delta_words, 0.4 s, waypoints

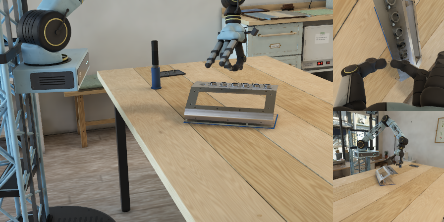R 238 429 1817, -4 94 -33, -62 -28 -74, 8, tips 0 -17 158, 30 125 157, 0 15 160, -30 123 158. Camera 579, -1 31 95, 100 3 0

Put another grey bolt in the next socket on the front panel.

R left 45 up 10 away 107 tipaway 4 ccw 25 tipleft 1 open 1t500500500i500499500m500500500r500502498
